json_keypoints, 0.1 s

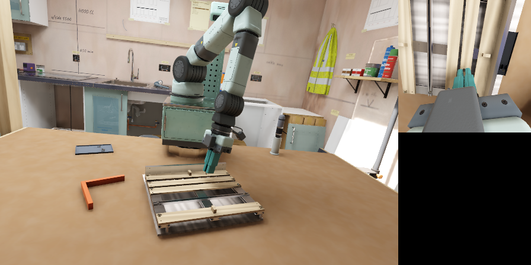R 361 61 837, 12 -18 -98, -83 -56 0, 6. Camera 1062 -43 1160, -96 8 -27, 5 99 11
{"arm": {"points": [346.5, 82.6, 954.5, 371.7, 68.1, 837.4, 350.2, 53.3, 837.5]}}

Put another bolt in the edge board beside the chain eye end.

{"arm": {"points": [314.4, 136.4, 950.3, 339.2, 107.3, 836.1, 321.2, 98.4, 836.2]}}
